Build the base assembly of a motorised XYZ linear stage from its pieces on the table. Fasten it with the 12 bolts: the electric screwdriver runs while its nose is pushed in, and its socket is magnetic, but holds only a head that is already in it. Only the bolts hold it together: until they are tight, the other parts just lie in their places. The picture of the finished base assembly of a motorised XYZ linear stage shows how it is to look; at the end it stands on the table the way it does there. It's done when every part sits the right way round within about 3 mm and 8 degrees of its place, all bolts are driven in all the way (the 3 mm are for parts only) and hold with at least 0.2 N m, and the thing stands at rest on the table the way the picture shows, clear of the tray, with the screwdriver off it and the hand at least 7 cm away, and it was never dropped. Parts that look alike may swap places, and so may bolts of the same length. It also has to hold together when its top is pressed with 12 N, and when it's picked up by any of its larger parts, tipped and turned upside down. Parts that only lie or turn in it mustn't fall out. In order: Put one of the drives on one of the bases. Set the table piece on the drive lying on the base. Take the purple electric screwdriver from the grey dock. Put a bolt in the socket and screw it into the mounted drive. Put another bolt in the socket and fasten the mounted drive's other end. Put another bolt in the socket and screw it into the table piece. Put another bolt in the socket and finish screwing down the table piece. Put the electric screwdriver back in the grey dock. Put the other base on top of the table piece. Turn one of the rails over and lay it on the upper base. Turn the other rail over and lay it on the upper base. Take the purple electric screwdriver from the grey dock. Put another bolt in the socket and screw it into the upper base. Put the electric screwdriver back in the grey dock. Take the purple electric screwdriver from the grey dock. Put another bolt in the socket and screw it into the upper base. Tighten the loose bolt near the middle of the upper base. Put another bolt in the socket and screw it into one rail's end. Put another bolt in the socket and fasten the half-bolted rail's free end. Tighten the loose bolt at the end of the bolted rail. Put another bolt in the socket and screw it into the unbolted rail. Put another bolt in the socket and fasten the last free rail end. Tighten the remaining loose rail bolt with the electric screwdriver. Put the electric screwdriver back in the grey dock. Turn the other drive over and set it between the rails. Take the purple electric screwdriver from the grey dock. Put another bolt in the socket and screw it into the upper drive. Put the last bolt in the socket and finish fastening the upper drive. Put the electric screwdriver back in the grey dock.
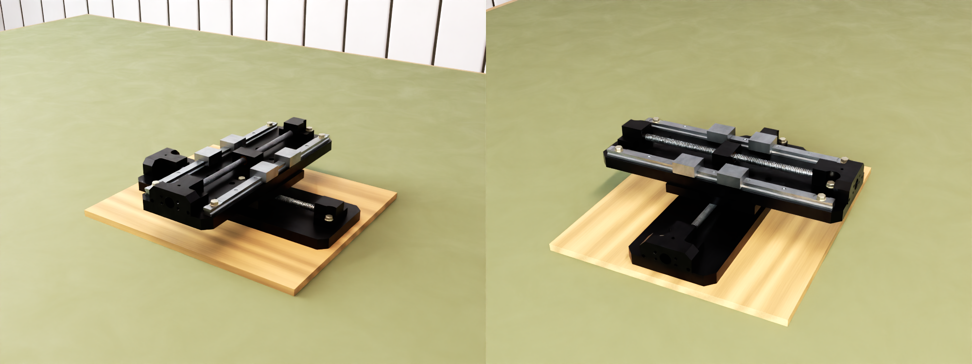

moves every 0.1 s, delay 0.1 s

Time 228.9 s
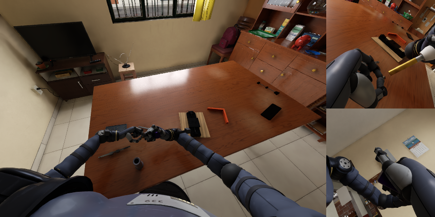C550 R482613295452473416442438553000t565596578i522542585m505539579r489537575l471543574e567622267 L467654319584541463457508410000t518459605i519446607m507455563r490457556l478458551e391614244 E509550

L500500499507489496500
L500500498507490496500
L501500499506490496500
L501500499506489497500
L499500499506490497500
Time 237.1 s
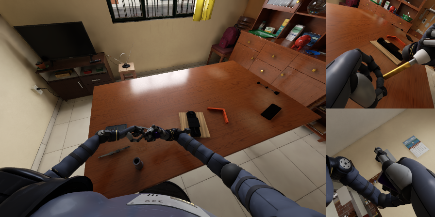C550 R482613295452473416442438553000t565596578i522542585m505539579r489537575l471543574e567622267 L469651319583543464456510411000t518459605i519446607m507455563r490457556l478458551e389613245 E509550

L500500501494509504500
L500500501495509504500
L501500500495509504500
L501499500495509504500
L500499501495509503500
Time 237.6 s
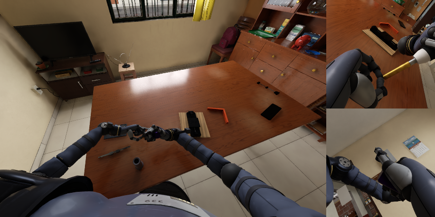C550 R482613295453473416442438553000t564596578i522542585m505539579r489537575l471543574e567622267 L468651318571543445440497420000t518459605i519446607m507455563r490457556l478458551e388611255 E509550

L501499501494509503500
R501500499500500499500 L501500500494508504500
L501499501495508504500
L500499501495509503500
R500499500 L501500501495509503500
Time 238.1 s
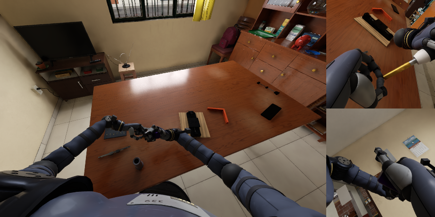C550 R482613295452473416442439553000t565596578i522542585m505539579r489537575l471543574e568622267 L468650318560541431430486430000t518459605i519446607m507455563r490457556l478458551e390610265 E509550

L501500501494509504500
L501500501494509504500
L501500500495509503500
L501500500495509503500
L500500500495509504500
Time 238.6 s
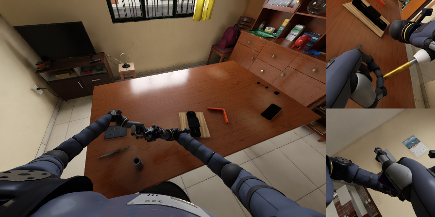C550 R482613295452473416441439553000t565596578i522542585m505539579r489537575l471543574e568622267 L468650318544536417420474446000t518459605i519446607m507455563r490457556l478458551e394610275 E509550

L501499501495509504500
L501499501495508503500
L501499500497505502500
L500500500499502501500
hold
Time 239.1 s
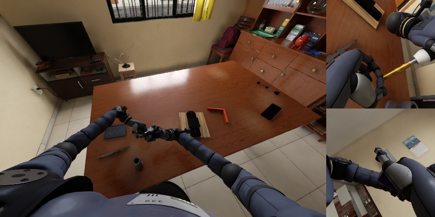C550 R482613295452473416442438553000t565596578i522542585m505539579r489537575l471543574e568622267 L468650318531531410415466459000t518459605i519446607m507455563r490457556l478458551e399609282 E509550

L499502500
L498503501
L497504501t501494496
L497504502
L497505502
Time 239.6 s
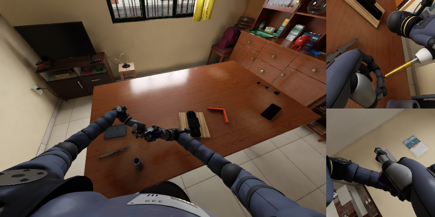C550 R482613295453473416441439553000t565596578i522542584m505539579r489537575l471543574e567622267 L467651318531531410415466459000t519459605i519446607m507455563r490457556l478458551e400610283 E509550

L497505502
L497504502
L499502501t499497499i500504498
Lt500497499i501505498
L500500500
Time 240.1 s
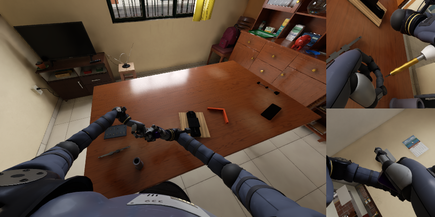C550 R482613295452473416441439553000t564596578i522542584m505539579r489537575l471543574e568622267 L466654319531531410415466459000t518458604i519447607m507455563r490457556l478458551e401610283 E509550

Lt500496499
hold
Lt500495498
Li500505497
hold
hold
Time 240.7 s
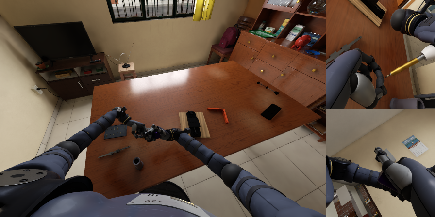C550 R482613295452473416441439553000t564596578i522542584m505539579r489537575l471543574e568622267 L466654319531531410415466459000t518457605i520448607m507455563r490457556l478458551e401610284 E509550

hold
hold
hold
hold
hold
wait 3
